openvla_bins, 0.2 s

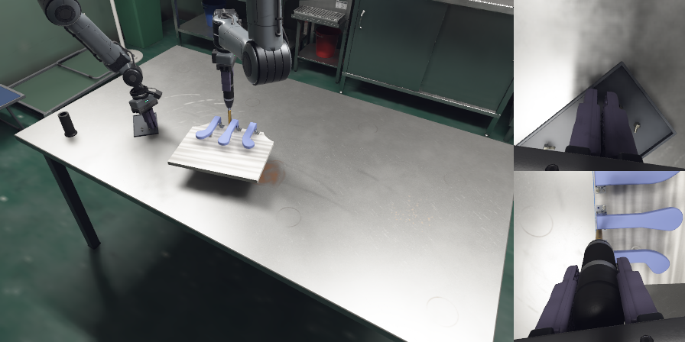R -98 -293 1257, -2 73 68, -14 67 -73, 36. L -420 -186 1497, 19 81 56, -56 56 -61, 7. Base. Camera 900, 1 -74 -68

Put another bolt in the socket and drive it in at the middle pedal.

128 129 128 128 128 128 0 128 128 128 128 128 128 23 128 128 128
